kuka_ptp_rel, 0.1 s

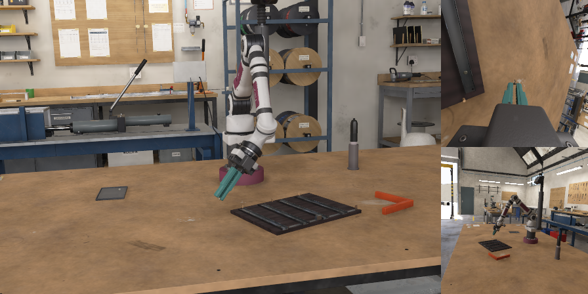R joints 0 42 115 -94 47 48, 410 -156 69, 21 -63 -74, 13 -74 66, 6. Camera 1698 -378 447, -97 17 -18, 18 98 -3

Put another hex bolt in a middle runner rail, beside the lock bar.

PTP_REL {A1 -1.53, A2 0.97, A3 -1.38, A4 0.27, A5 1.61, A6 -4.50}
GRIP(0.4)
